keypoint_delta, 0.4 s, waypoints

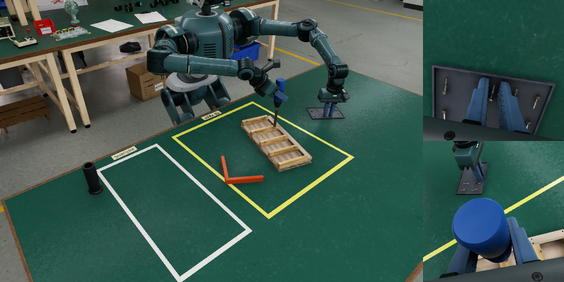R 267 596 1088, 73 64 24, 31 0 -95, 35. L 516 760 1210, 0 100 0, -100 0 0, 14. Base. Camera 1535, -1 60 80, 100 1 0

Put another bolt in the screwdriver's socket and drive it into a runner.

R500501500510501468489501532 L499500499497501502506500502 B500500500
